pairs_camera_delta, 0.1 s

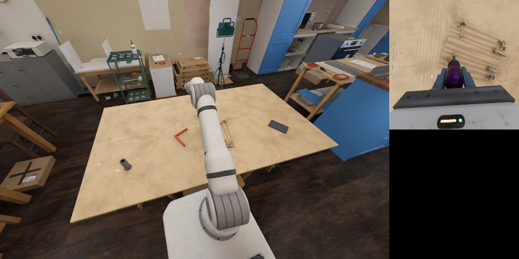R 59 -148 1022, 38 63 68, 46 51 -73, 35. Base. Head -19 48. Camera 824, 0 -67 -74

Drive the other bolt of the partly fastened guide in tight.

position x=+1 y=-7 z=-8 rotation rx=+0.2 ry=-0.2 rz=+0.1 grip=-35 | base forward=+0 left=+0 turn_left=+0.0 | head pan=+0.2 tilt=+0.0
